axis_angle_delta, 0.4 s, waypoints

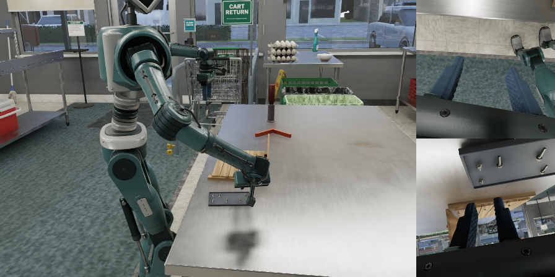R 365 -333 55, 9 77 -63, -99 11 0, 23. L 373 336 230, 0 0 -100, -50 -86 1, 56. Base. Camera -9 -1483 631, 19 93 -32, 98 -21 -2

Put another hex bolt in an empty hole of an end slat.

right position: 0.0 -0.2 -2.1; rotation: 0.85 -0.17 -0.49 2.4
left position: 0.0 0.0 0.0
base: 0.0 0.0 0.0
